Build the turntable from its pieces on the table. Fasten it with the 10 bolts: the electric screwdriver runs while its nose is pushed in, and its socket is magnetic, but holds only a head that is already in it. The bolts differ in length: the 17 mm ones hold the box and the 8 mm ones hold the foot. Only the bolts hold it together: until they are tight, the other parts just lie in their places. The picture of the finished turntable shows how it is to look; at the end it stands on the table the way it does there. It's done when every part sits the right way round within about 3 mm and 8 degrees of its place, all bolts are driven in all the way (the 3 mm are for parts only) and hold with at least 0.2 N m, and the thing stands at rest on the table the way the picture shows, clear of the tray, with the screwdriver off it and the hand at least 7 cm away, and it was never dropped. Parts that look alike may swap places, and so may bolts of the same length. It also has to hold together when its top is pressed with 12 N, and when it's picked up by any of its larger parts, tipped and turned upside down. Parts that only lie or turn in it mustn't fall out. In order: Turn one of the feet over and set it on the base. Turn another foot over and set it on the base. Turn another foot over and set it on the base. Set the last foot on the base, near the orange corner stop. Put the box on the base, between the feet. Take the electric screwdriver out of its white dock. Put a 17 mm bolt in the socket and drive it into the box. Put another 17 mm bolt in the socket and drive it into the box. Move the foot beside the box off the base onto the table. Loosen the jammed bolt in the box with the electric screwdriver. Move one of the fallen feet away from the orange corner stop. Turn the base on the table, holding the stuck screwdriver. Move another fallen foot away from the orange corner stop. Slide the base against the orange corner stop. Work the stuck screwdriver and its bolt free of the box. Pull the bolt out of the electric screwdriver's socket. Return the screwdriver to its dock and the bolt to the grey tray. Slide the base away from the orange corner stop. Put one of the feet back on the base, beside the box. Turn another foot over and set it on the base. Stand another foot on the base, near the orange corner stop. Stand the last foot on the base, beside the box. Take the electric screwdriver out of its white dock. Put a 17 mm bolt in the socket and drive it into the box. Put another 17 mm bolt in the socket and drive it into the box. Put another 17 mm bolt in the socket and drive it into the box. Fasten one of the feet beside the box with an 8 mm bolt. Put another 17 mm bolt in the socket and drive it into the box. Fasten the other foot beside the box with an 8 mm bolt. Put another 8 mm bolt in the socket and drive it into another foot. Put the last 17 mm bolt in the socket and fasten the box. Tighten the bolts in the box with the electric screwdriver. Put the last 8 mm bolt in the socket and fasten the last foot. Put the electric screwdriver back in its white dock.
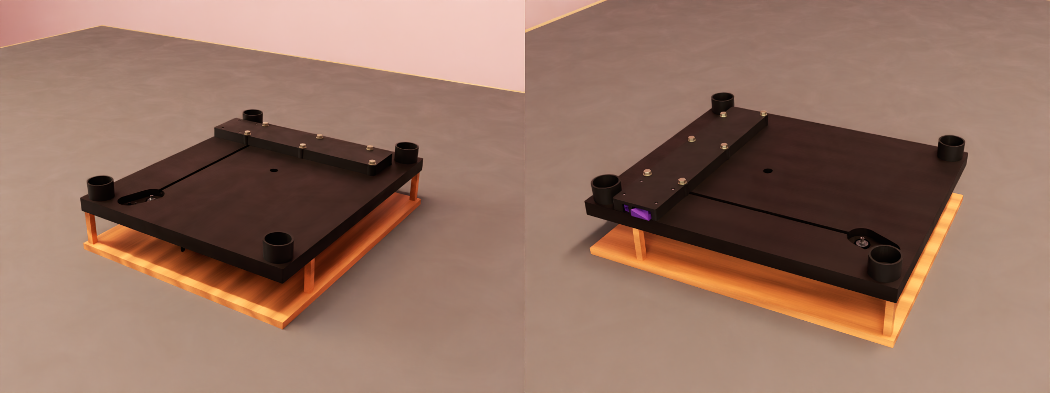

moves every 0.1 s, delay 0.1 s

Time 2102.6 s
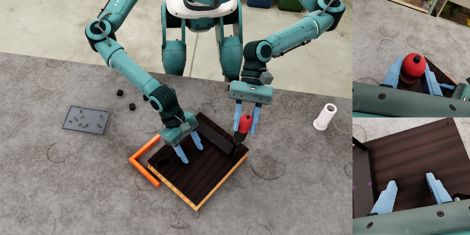C557 R516753378541580456428498430056e442704456 L548709371481554418402493518034e616686463

L495502504
L495502503
L495502503498501497500
hold
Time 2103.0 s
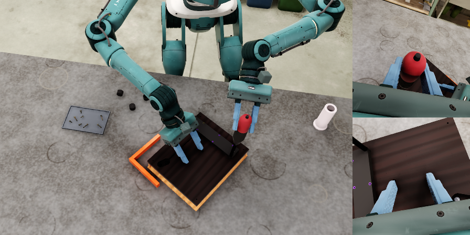C557 R516753378541580456428498430056e442704456 L547709371483554417402494517034e615686462

hold
hold
hold
hold
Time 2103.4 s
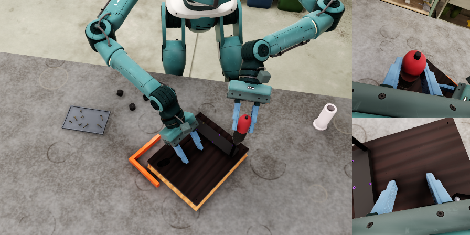C557 R515753378541580456428498430056e442704456 L547709371482553417402495517034e615686462

hold
hold
hold
hold
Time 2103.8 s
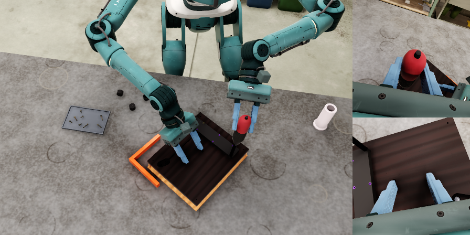C557 R515753378541580456428498430056e442704456 L547709371482553417402495517034e615686463

hold
hold
hold
hold
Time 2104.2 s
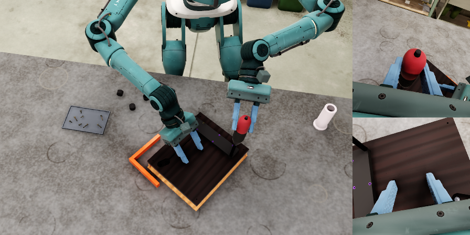C557 R515753378541580456428498430056e442704456 L547709371483552417402495517034e615686463

hold
hold
L497502502
hold
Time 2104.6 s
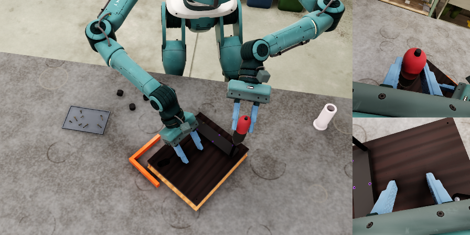C557 R515753378541580456428498430056e442704456 L547709371483552417402495517034e615686463

hold
hold
hold
hold
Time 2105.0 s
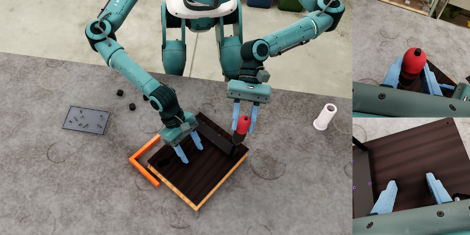C557 R515753378541580456428498430056e442704456 L547709372483553417402495517034e615686463

L498502501501501499500
L499502499503501499500
L499502499504501499500
L500502498505500499500
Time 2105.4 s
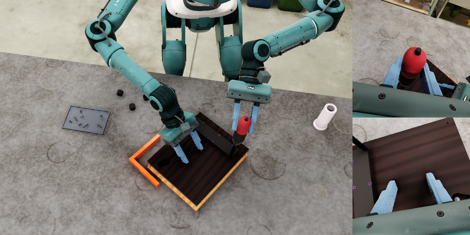C557 R515753378541580456428498430056e442704456 L547709371482554418402495518034e615686462

L501502497506500500500
L502502497507500500500
L501503497
L500502498
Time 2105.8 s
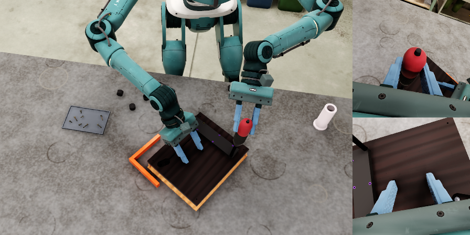C557 R515753378541580456428498430056e442704456 L548709370481559422402492518034e613685462

L500502499502500499500
L499502499501500499500
L500502499
hold
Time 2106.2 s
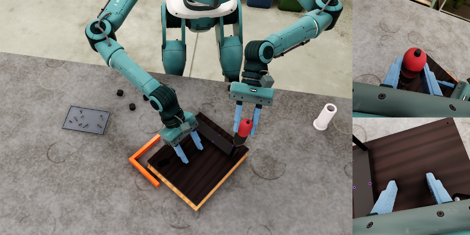C557 R515753378541580456428498430056e442704456 L548709370481561423402492518034e613685462

hold
hold
hold
hold
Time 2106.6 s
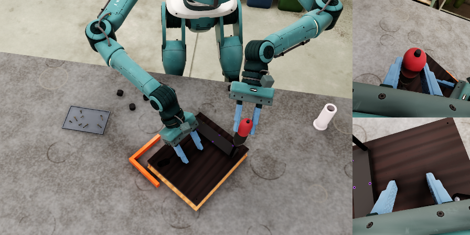C557 R515753378541580456428498430056e442704456 L548709370481561423402493518034e613685462

hold
hold
L499503497
L500502497
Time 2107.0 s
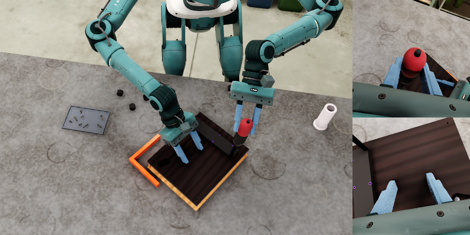C557 R515753378541580456428498430056e442704456 L548709370481562424402492518033e613685462

hold
L499503497
L499502497
L499503496
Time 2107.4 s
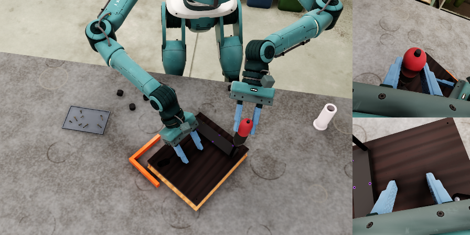C557 R515753378541580456428498430056e442704456 L548709371481562424402492518034e613685462

L500503496
L500502497
hold
hold
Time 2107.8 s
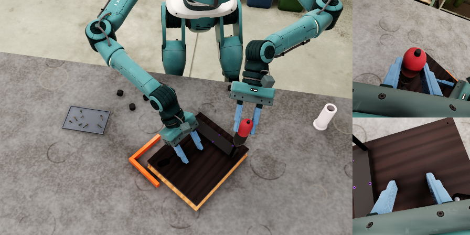C557 R515753378541580456428498430056e442704456 L548709370481562424402492518034e613685462

hold
hold
L500503497
hold
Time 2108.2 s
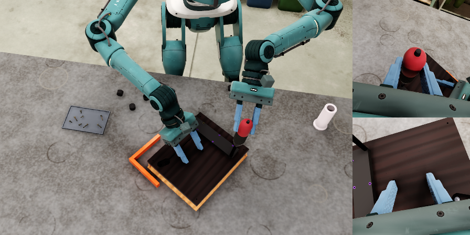C557 R515753378541580456428498430056e442704456 L548709370481562423402492518034e613685462

hold
hold
hold
hold
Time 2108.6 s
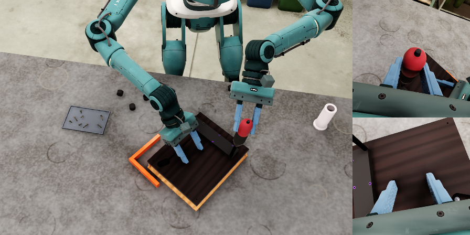C557 R515753378541580456428498430056e442704456 L548709370481561423402492518034e613685462

hold
hold
hold
hold
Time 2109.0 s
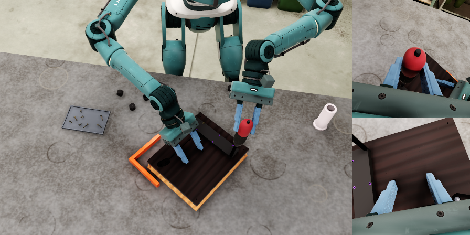C557 R515753378541580456428498430056e442704456 L548709371482561423402493518034e613685462

hold
hold
hold
hold
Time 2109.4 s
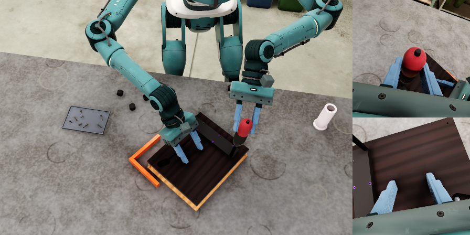C557 R515753378541580456428498430056e442704456 L548709370481561423402492518033e613685462

hold
hold
hold
hold
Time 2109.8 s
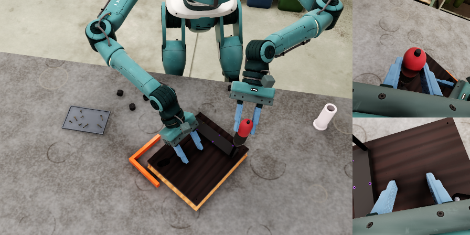C557 R515753378541580456428498430056e442704456 L548709371481562424402492518034e613685462

hold
hold
hold
hold
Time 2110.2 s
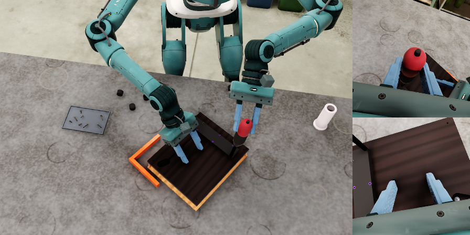C557 R515753378541580456428498430056e442704456 L548709371482562423402493518033e613685462

L499503497
hold
hold
hold
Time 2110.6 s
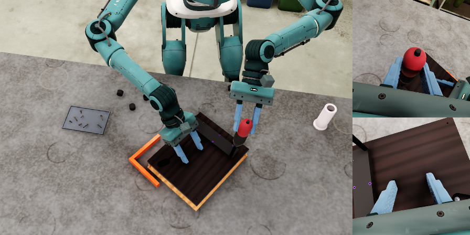C557 R515753378541580456428498430056e442704456 L548709370481562424402492518034e613685462

hold
hold
hold
hold
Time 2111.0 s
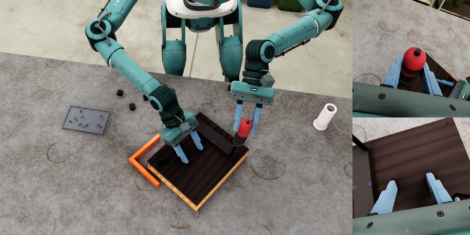C557 R515753378541580456428498430056e442704456 L548709370481561423402492518034e613685462

hold
hold
hold
hold
